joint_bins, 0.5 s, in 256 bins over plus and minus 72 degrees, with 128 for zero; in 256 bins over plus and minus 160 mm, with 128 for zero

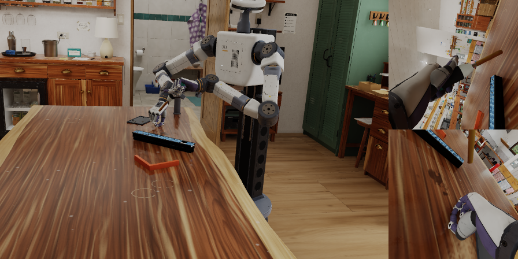R joints 40 48 -72 116 20 -61 58, 487 -144 -6, 3 1 -100, 96 27 3, 0, tips 18 41 104, 19 54 106, 7 45 63, -10 42 56, -22 41 51. L joints 33 29 -58 124 -25 -64 23, 559 49 199, 82 20 -54, -52 66 -54, 0, tips 66 -95 78, 21 -32 81, 6 -27 66, -11 -25 59, -27 -27 54. Torso joints 665. Base. Camera 1687 1488 574, -64 -72 -28, -76 65 5

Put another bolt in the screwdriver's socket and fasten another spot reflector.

107 121 154 128 127 122 110 0 128 126 129 128 128 128 128 127 130 128 128 130 128 128 128 128 128 128 128 128 128 128 0 128 128 128 128 128 128 128 128 128 128 128 128 128 128 128 128 128 128 128
